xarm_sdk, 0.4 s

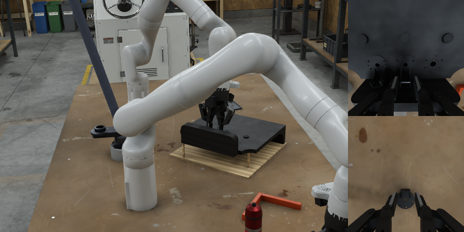R 514 -693 53, -4 17 -98, 98 21 0, 38. L 322 -93 128, -12 -14 -98, 76 -65 0, 32. Camera 100 -1606 814, 5 92 -38, 100 -7 -4
right.set_servo_cartesian([513.8, -693.1, 53.2, -180.0, -10.3, 102.2])
right.set_gripper_position(379)
left.set_servo_cartesian([321.5, -93.2, 128.1, 179.9, 10.5, 49.4])
left.set_gripper_position(317)

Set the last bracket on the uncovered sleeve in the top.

right.set_servo_cartesian([513.8, -692.6, 48.1, -180.0, -10.2, 102.2])
left.set_servo_cartesian([321.6, -93.2, 128.2, 179.9, 10.6, 49.4])
